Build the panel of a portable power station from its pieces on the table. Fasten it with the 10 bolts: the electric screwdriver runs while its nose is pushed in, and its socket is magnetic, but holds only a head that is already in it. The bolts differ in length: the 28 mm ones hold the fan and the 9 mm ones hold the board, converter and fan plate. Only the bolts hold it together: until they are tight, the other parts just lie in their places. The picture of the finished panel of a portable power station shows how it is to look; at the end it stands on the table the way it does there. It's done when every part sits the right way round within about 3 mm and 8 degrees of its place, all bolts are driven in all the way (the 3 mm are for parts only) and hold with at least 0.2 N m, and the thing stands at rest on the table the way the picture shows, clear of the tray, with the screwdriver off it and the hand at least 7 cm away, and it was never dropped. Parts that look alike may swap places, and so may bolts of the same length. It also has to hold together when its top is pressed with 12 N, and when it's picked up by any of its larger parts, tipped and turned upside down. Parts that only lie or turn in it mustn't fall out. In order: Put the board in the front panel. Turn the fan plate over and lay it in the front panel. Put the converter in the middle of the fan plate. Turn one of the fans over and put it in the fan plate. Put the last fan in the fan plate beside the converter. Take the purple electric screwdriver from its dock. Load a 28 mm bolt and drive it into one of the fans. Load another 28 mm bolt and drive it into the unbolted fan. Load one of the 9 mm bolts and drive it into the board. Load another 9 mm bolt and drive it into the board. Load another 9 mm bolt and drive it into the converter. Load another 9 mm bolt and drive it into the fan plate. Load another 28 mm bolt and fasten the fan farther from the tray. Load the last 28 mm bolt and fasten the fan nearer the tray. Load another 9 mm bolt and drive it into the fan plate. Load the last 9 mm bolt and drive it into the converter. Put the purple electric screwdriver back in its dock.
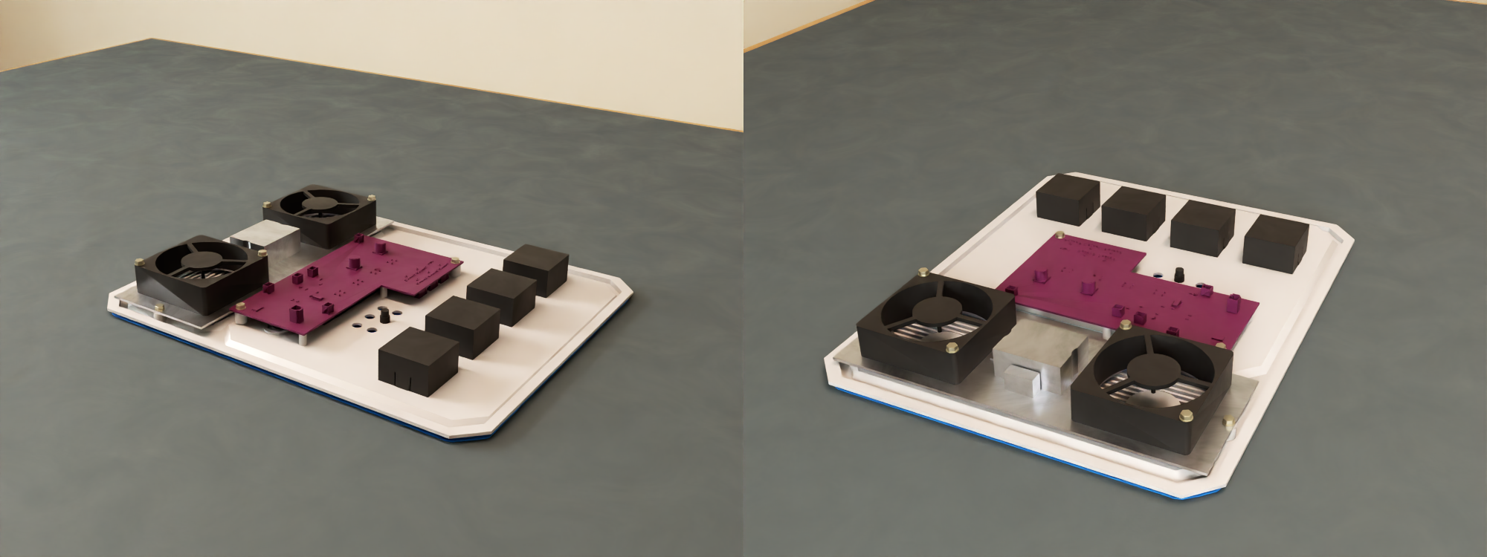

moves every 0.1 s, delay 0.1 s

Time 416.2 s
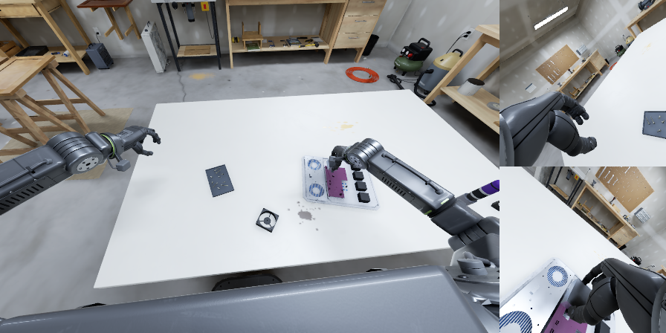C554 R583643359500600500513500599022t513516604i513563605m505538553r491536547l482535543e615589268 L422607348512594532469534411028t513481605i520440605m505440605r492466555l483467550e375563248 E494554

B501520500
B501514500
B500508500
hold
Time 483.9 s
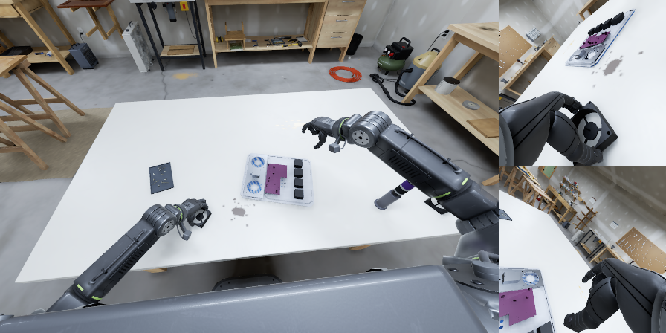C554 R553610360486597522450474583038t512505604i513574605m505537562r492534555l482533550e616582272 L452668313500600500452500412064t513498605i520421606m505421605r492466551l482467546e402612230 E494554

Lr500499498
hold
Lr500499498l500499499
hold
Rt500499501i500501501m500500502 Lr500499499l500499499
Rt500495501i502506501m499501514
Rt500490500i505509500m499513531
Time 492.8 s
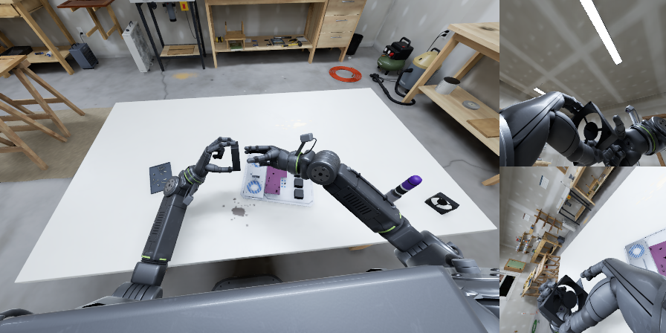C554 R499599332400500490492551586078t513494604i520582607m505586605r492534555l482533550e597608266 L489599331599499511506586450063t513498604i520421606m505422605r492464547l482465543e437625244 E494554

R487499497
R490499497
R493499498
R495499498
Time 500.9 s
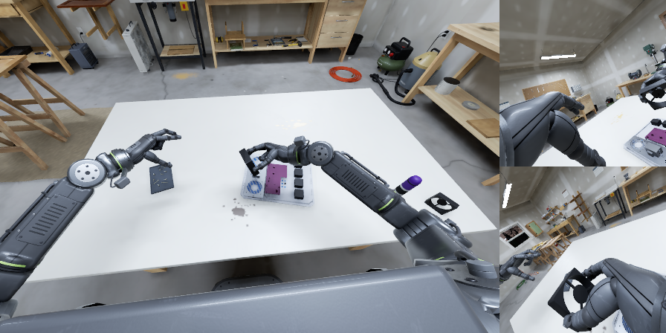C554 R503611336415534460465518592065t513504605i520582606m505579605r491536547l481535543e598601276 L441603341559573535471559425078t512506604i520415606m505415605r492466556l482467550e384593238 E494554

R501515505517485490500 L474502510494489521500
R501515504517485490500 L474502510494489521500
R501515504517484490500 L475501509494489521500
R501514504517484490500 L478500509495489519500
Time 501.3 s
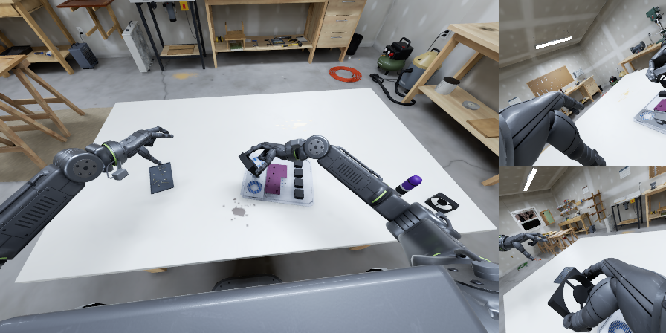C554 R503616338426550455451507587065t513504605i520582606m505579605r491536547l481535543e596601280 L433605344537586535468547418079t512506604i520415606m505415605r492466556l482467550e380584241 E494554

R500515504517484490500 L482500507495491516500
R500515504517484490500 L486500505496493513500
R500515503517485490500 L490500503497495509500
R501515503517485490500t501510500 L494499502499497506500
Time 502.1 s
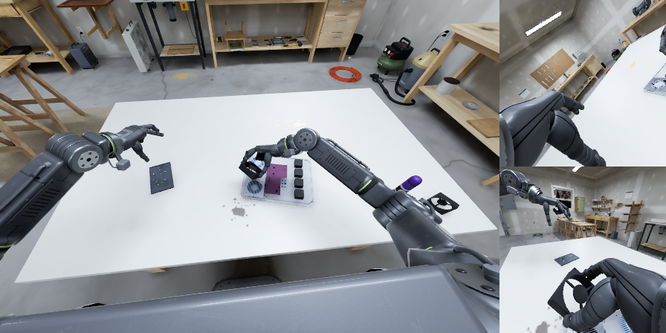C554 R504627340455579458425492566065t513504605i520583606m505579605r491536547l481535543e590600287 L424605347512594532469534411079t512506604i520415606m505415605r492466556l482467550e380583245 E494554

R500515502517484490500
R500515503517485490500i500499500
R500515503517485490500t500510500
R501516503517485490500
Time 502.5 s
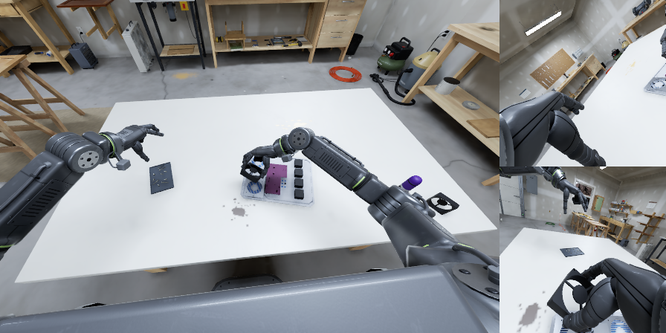C554 R505632342470590467414490550065t513503605i520582607m505579605r491536547l481535543e587599290 L424605347511594532469534411079t512506604i520415606m505415605r492466556l482467550e380583245 E494554

R501516502517484490500
R501515502517484490500t500511500
R501517502517484490500
R501522502517485490500
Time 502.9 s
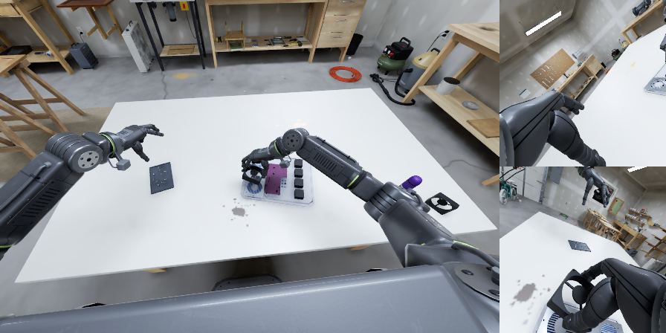C554 R505638343484597480406492534065t513502605i520581607m505578605r491536547l481535543e585598292 L424605347511594532469534411079t512506604i520415606m505415605r492466556l482467550e380583245 E494554

R501528502516485490500
R501537502513488492500
R501542501509491494500
R501539500t499511500
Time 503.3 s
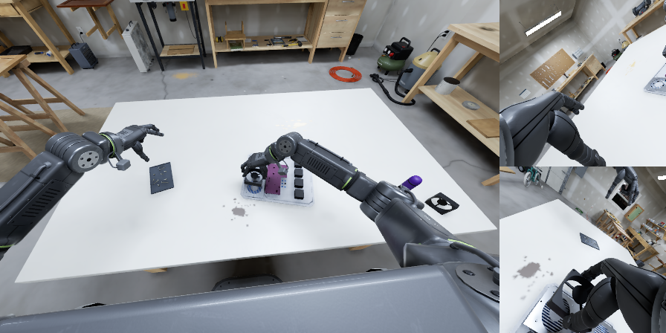C554 R506646345497600496402497518065t513502605i520581607m505578605r491536547l481535543e583599293 L424605347511594532469534411079t512506604i520415606m505415605r492466556l482467550e380583245 E494554

R501533499
R501524498
R501517498501500500500t500511500
hold
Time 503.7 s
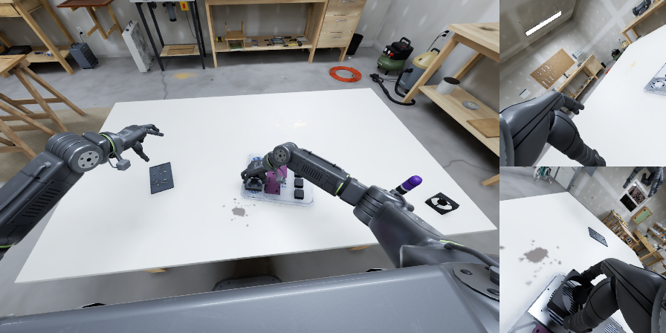C554 R506657345500600500401500513065t512502605i520581607m505578605r491536547l481535543e580602291 L424605347511594532469534411079t512506604i520415606m505415605r492466556l482467550e380583245 E494554

Rt501511500
hold
hold
hold
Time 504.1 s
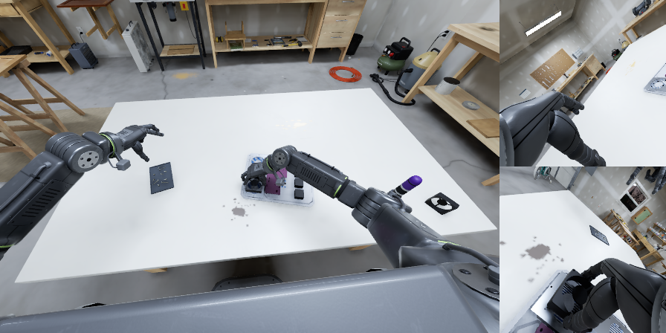C554 R506659345499600500401499513065t513502605i520581607m505578605r491536547l481535543e579603291 L424605347511594532469534411079t512506604i520415606m505415605r492466556l482467550e380583245 E494554

hold
hold
hold
hold
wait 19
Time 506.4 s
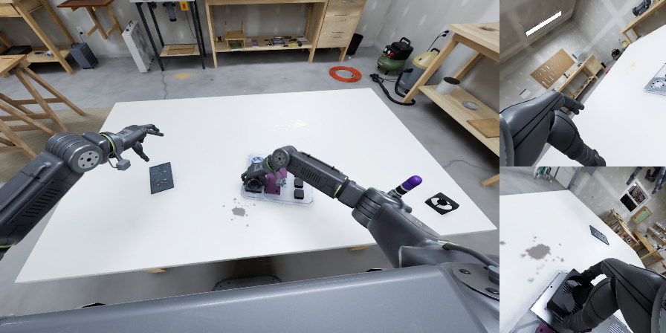C554 R506659345499600500401499513065t513503605i520581607m505578605r491536547l481535543e579603291 L424605347511594532469534411079t512506604i520415606m505415605r492466556l482467550e380583245 E494554

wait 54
R501500500
R502501501498500502500
R502502501496500502500
R502504501t500511500
R502505501497499502500
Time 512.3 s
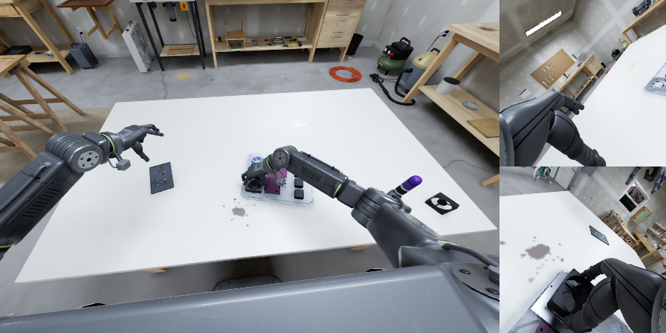C554 R506660345498600499401499513065t513503605i520581607m505578605r491536547l481535543e579603291 L424605347511594532469534411079t512506604i520415606m505415605r492466556l482467550e380583245 E494554

R502507500
R501506500
R501504499500500500500
hold
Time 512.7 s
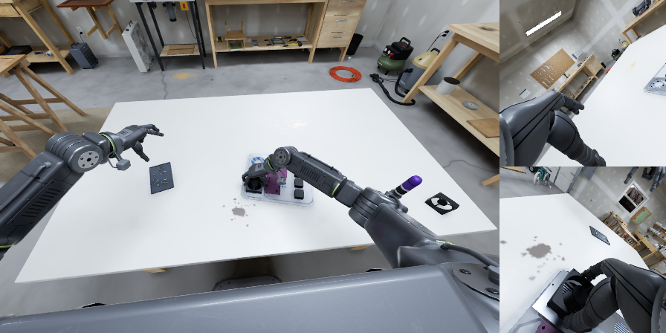C554 R507662346497600496401497513065t513503605i520581607m505578605r491536547l481535543e578603291 L424605347511594532469534411079t512506604i520415606m505415605r492466556l482467550e380583245 E494554

hold
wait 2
Ri501500500
hold
hold
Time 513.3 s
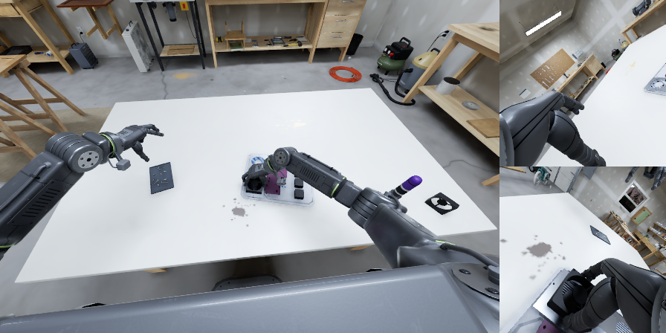C554 R507662346497600496401498513065t513503605i520582607m505578605r491536547l481535543e577603291 L424605347511594532469534411079t512506604i520415606m505415605r492466556l482467550e380583245 E494554

hold
Ri499500500
hold
hold
hold
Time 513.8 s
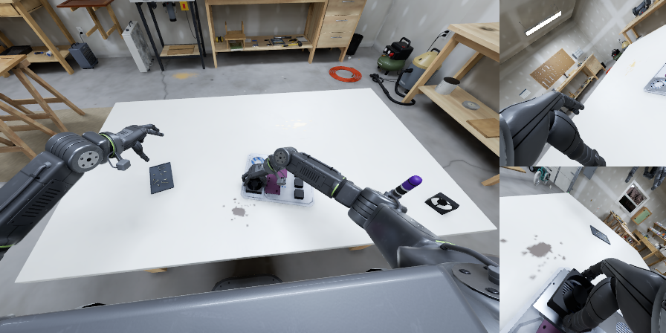C554 R507662346497600496401498513065t513503604i520582606m505579605r491536547l481535543e577603291 L424605347511594532469534411079t512506604i520415606m505415605r492466556l482467550e380583245 E494554

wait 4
Ri501499500
hold
hold
hold
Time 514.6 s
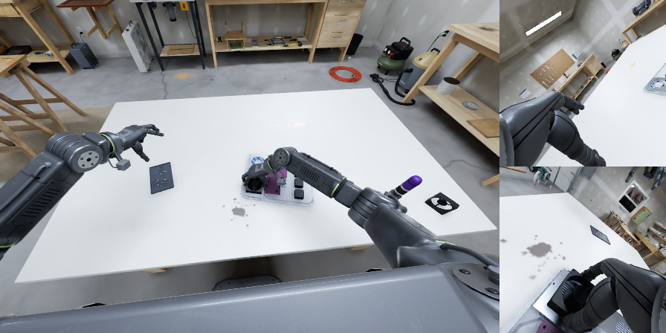C554 R507662346497600496401498513065t513503604i520582607m505579605r491536547l481535543e577603291 L424605347511594532469534411079t512506604i520415606m505415605r492466556l482467550e380583245 E494554

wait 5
Ri499500500
hold
hold
hold
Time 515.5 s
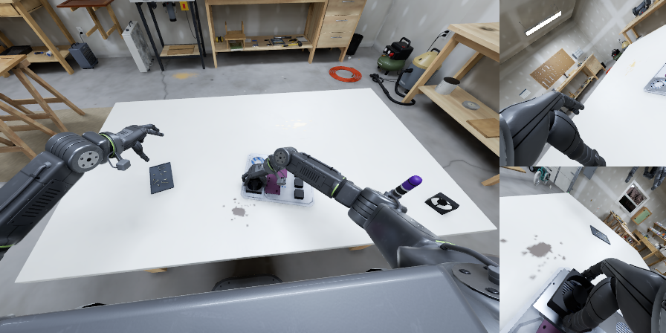C554 R507662346497600496401498513065t513503604i520582607m505579605r491536547l481535543e577603291 L424605347511594532469534411079t512506604i520415606m505415605r492466556l482467550e380583245 E494554

hold
hold
hold
hold
Ri501500500
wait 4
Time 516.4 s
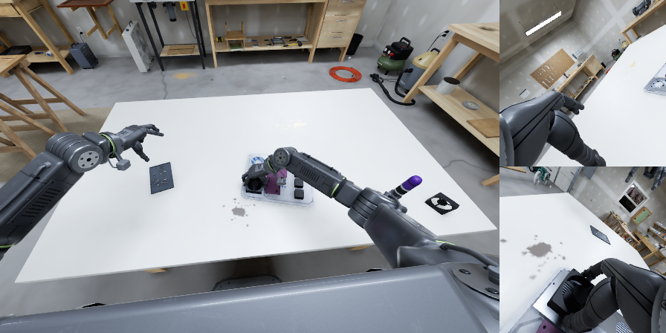C554 R507662346497600496401498513065t513503604i520582607m505579605r491536547l481535543e577603291 L424605347511594532469534411079t512506604i520415606m505415605r492466556l482467550e380583245 E494554

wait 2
R500500499
R501501499
R501502499
R501502499i499500500
R501502499
R501502499
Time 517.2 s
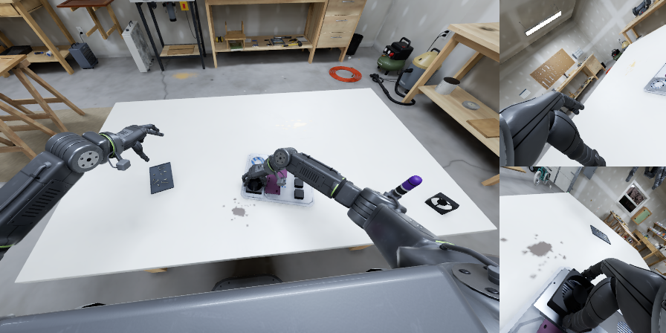C554 R507663346497600496401498513065t513503604i520582606m505579605r491536547l481535543e577604291 L424605347511594532469534411079t512506604i520415606m505415605r492466556l482467550e380583245 E494554

R501502499i500499500
R500502499
R500502499
hold
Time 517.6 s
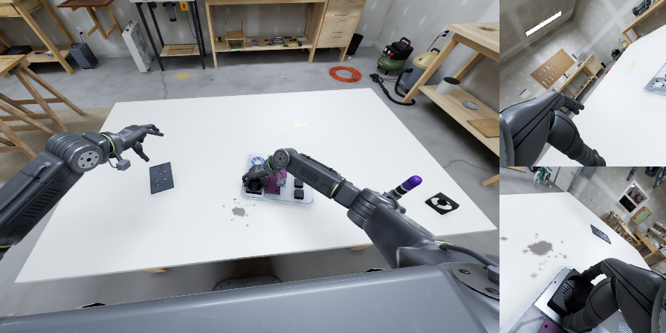C554 R507664346497600496401498513065t513503604i520582607m505579605r491536547l481535543e577604291 L424605347511594532469534411079t512506604i520415606m505415605r492466556l482467550e380583245 E494554

R501499499
Rt500511500i500499500
Rm500494500
hold
hold
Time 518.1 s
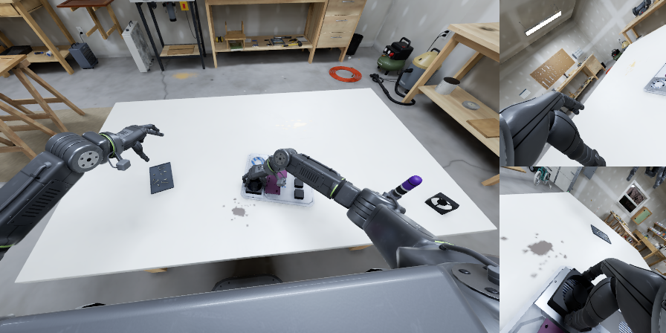C554 R507664346497600496401498513059t512506605i519579607m506576605r491536547l481535543e577604291 L424605347511594532469534411079t512506604i520415606m505415605r492466556l482467550e380583245 E494554

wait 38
Rt501506500m500497500
Rt500501500m500499500
Rt500499500i500501500m500501500
Rt500498500i500502500m500502500
Rt500500501i500501500m500501500
Rt500499500i500501500m500501500
Rt500497500i500501500m500503500
hold
Rt500491500i500503499m500506500r500499502l500499502
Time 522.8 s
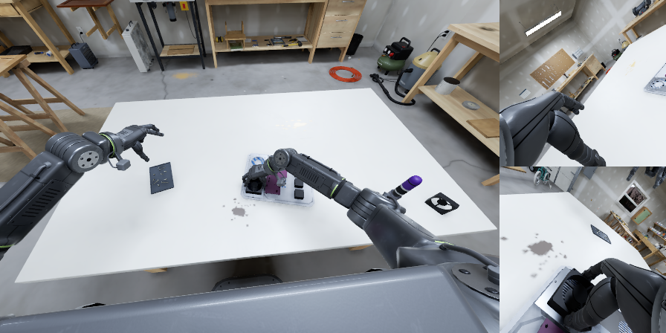C554 R507664346497600496401498513063t512504605i519580607m506579606r491536547l481535543e577604291 L424605347511594532469534411079t512506604i520415606m505415605r492466556l482467550e380583245 E494554

Rt501491500i500506499r500498505l501498504
Ri500507498r500498506l501498505
Rr500498506l501499505
Ri501504499l500499503
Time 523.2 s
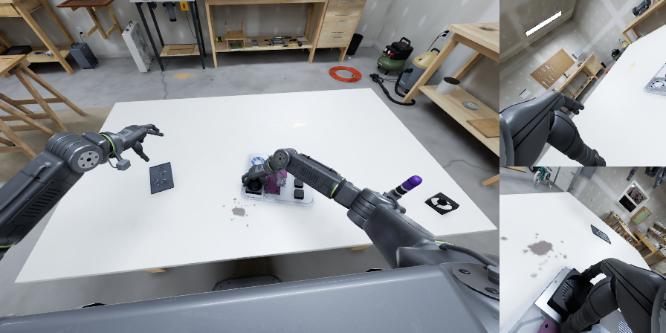C554 R507664346497600496401498513077t512495605i519585606m506584606r491534551l482534546e577604291 L424605347511594532469534411079t512506604i520415606m505415605r492466556l482467550e380583245 E494554

Rt500499500i501500500r500500503
R500497499l500500501
R500490500i500497501
R501482500
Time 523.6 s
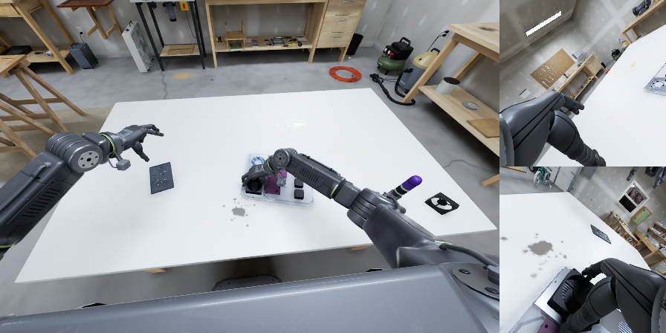C554 R507664346497600496401498513080t512493604i520587605m506585606r491534555l482533550e577604291 L424605347511594532469534411079t512506604i520415606m505415605r492466556l482467550e380583245 E494554

R501475500
R501472500
R501474500
R501480499
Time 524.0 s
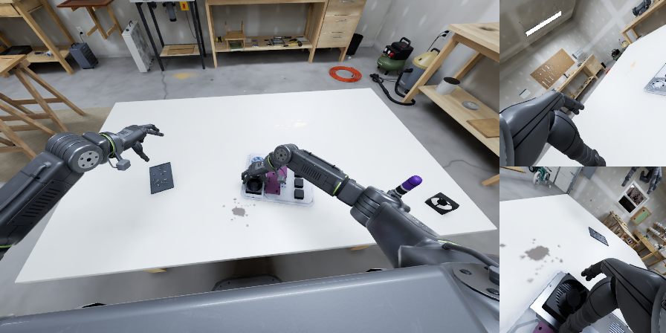C554 R507658346497600496401498513079t512493604i520585606m506585606r491534555l482533550e579602292 L424605347511594532469534411079t512506604i520415606m505415605r492466556l482467550e380583245 E494554

R501487499
hold
hold
hold
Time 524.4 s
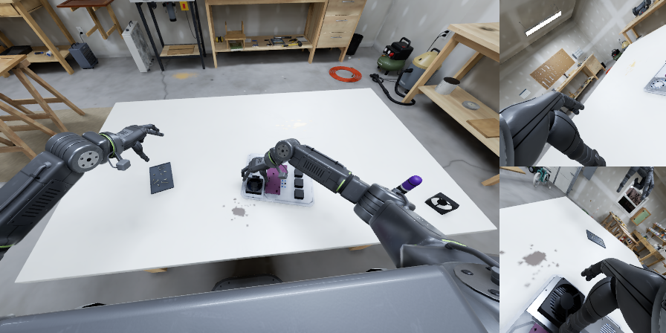C554 R507653346497600496401498513079t512493604i520585606m506585606r491534555l482533550e581601292 L424605347511594532469534411079t512506604i520415606m505415605r492466556l482467550e380583245 E494554

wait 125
R501499496
R502496486
R503494473
R505491460
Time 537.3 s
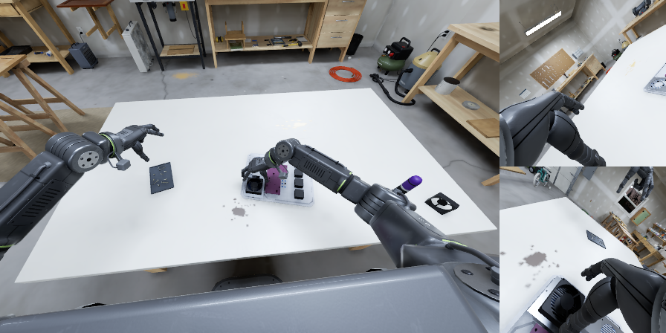C554 R507652345497600496401498513079t512493604i520585606m506585606r491534555l482533550e581601292 L424605347511594532469534411079t512506604i520415606m505415605r492466556l482467550e380583245 E494554

R506489453
R506489454
R505490459
R503493467
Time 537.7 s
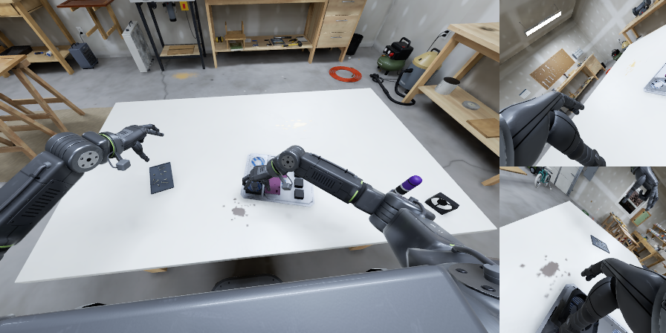C554 R508650333497600497401498513079t512493604i520585606m506585606r491534555l482533550e589601286 L424605347511594532469534411079t512506604i520415606m505415605r492466556l482467550e380583245 E494554

R502495476
R501497485
hold
hold
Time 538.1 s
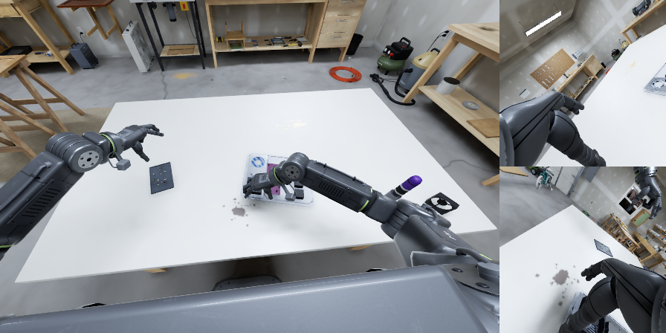C554 R509648324497600496401498513079t512493604i520585606m506585606r491534555l482533550e594601282 L424605347511594532469534411079t512506604i520415606m505415605r492466556l482467550e380583245 E494554

hold
hold
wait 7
B500499500
B499495500
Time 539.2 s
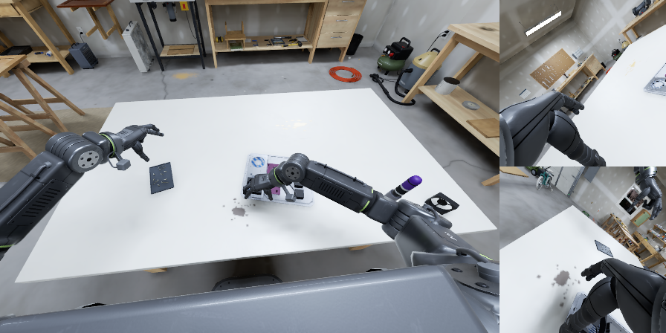C554 R509648324497600496401498513079t512493604i520585606m506585606r491534555l482533550e594601282 L424605347511594532469534411079t512506604i520415606m505415605r492466556l482467550e380583245 E494554

B496488500
B494480500
B492472500
B490465500
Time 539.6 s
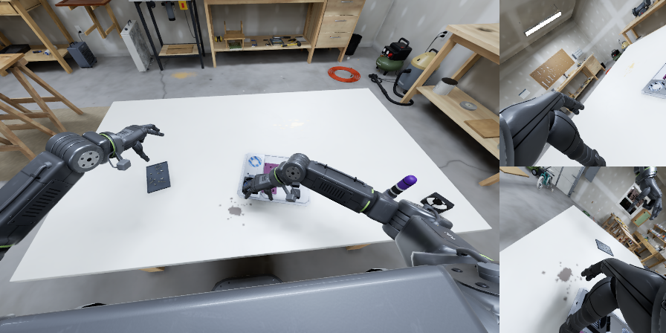C554 R514649320497600496401498512079t512493604i520585606m506585606r491534555l482533550e598603279 L428607343512594532470534411079t512506604i520415606m505415605r492466556l482467550e385585241 E494554

B488458500
B487452500
B485447500
B484442500
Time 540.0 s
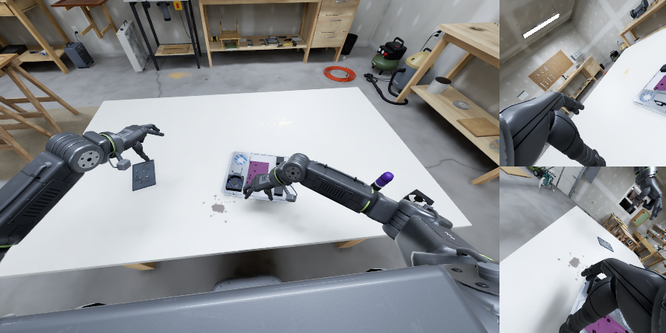C555 R512649323497600496401498513079t512493604i520585606m506585606r491534555l482533550e595602281 L427607347512594532469534411079t512506604i520415606m505415605r492466556l482467550e381585246 E494554

B482437500
B481433500
B480431500
B480429500
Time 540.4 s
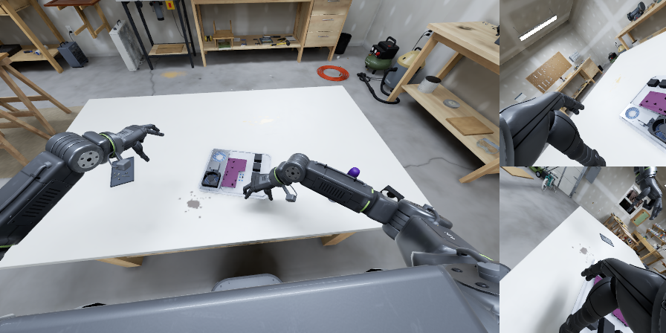C554 R513648322497600496401498513079t512493604i520585606m506585606r491534555l482533550e594601281 L428606346511594532469534411079t512506604i520415606m505415605r492466556l482467550e381584245 E494554

B480427500
B480426500
B480427500
B480428500
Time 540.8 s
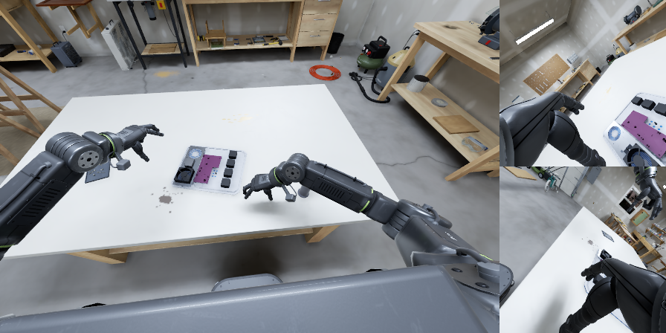C554 R512648324497600496401498512079t512493604i520585606m506585606r491534555l482533550e594602284 L427606346511594532470534411079t512506604i520415606m505415605r492466556l482467550e381584245 E494554

B480430500
B481433500
B482436500
B483440500
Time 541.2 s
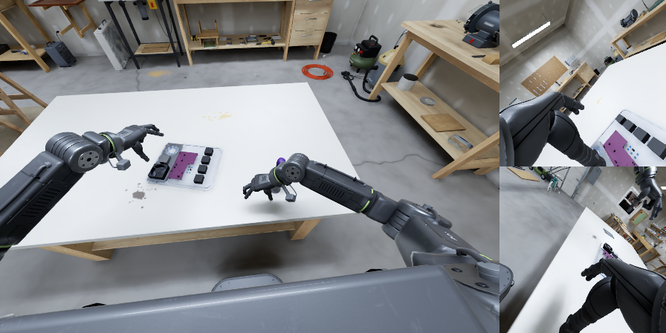C553 R510646327497600496401497514079t512493604i520585606m506585606r491534555l482533550e591600285 L425604351512594532468534412079t512506604i520415606m505415605r492466556l482467550e377582250 E494554

B485445500
B486451500
B488457500
B490464500
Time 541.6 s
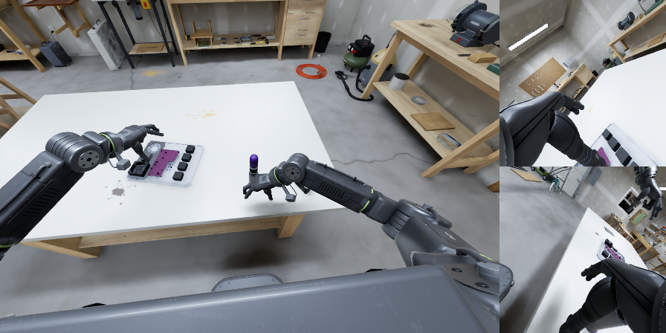C555 R509649321497600496401497512079t512493604i520585606m506585606r491534555l482533550e591602280 L423606344511594532469534411079t512506604i520415606m505415605r492466556l482467550e377584243 E494554

B492471500
B494478500
B496485500
hold
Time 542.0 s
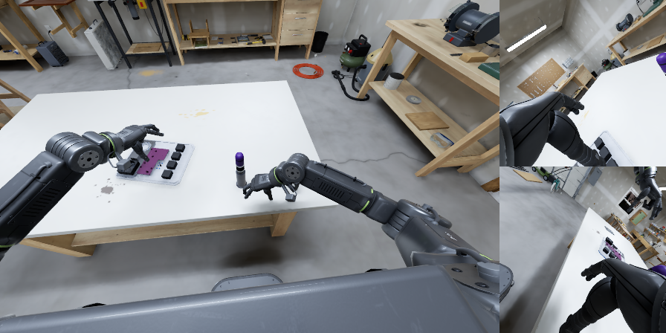C554 R506643323497600496401497512079t512493604i520585606m506585606r491534555l482533550e590596282 L421600346511594532469534411079t512506604i520415606m505415605r492466556l482467550e377578244 E494554

hold
hold
hold
hold
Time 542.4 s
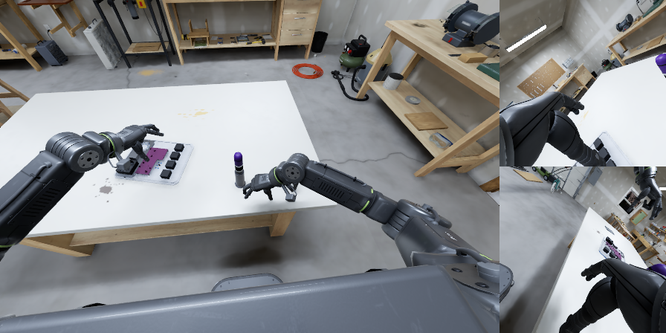C554 R508648324497600496401498513079t512493604i520585606m506585606r491534555l482533550e594602282 L423606347512594532469534411079t512506604i520415606m505415605r492466556l482467550e380584245 E494554

hold
hold
hold
hold
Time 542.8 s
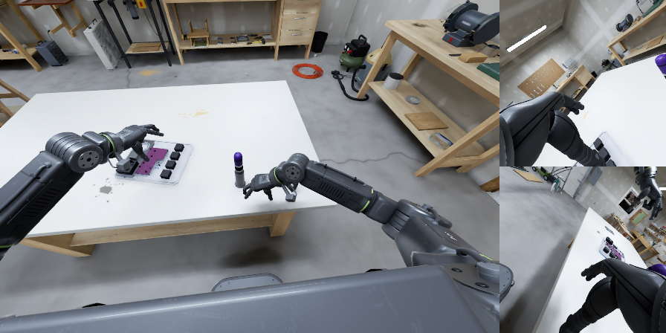C554 R509648324497600496401498513079t512493604i520585606m506585606r491534555l482533550e593602282 L423606347511594532469534411079t512506604i520415606m505415605r492466556l482467550e380584245 E494554

hold
hold
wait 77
R501495500
R503484501499501501500
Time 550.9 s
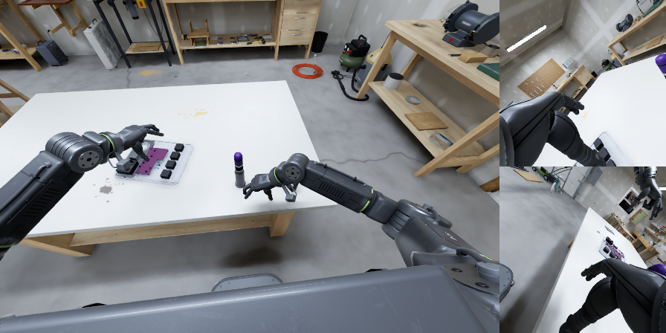C554 R509648324497600496401498513079t512493604i520585606m506585606r491534555l482533550e594602282 L424606347511594532469534411079t512506604i520415606m505415605r492466556l482467550e380584245 E494554

R509475505497504502500
R518474511493508504500
R526479517490513506500
R531488521487516508500
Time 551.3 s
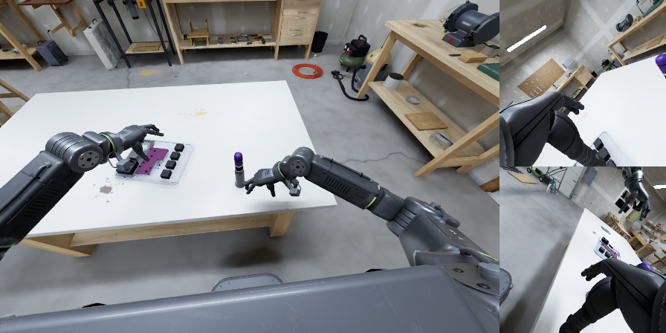C554 R512642325495600492402496518079t512493604i520585606m506585606r491534555l482533550e596600282 L424606347511594532469534411079t512506604i520415606m505415605r492466556l482467550e380584245 E494554

R534494524486517508500
R536498525485518509500
R536500525485518509500
R536501525485518509500
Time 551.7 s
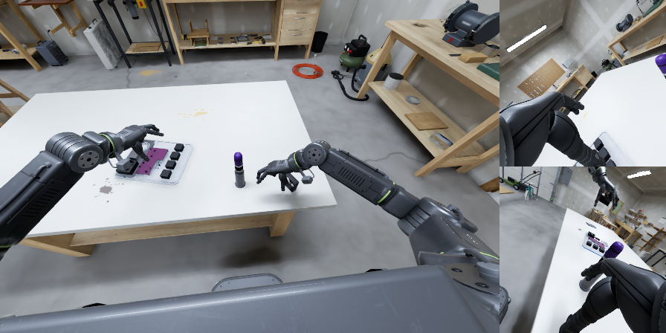C554 R521640332483596479407492536079t512493604i520585606m506585606r491534555l482533550e600597280 L424606347511594532469534411079t512506604i520415606m505415605r492466556l482467550e380584245 E494554

R536502524485518508500
R536502525485518508500
R536502525486518508500
R536502525486519509500
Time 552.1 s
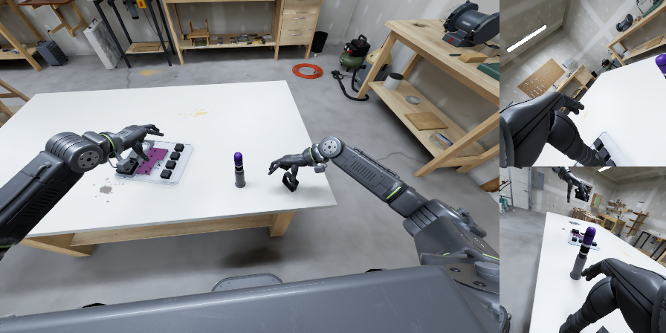C554 R532640340470590468416491554079t512493604i520585606m506585606r491534555l482533550e602596279 L424606347511594532469534411079t512506604i520415606m505415605r492466556l482467550e380584245 E494554

R536502524486519508500
R537502524485518508500
R536504523485518508500
R535510523486518508500
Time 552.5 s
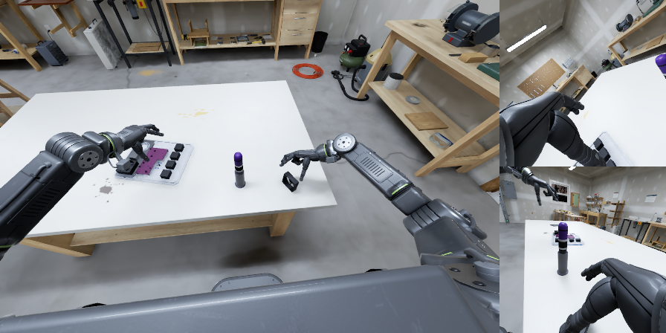C554 R542641348455581462429494571079t512493604i520585606m506585606r491534555l482533550e602596279 L424606347511594532469534411079t512506604i520415606m505415605r492466556l482467550e380584245 E494554

R531518520488516508500
R524527515491512506500
R516531509494508503500
R508530505
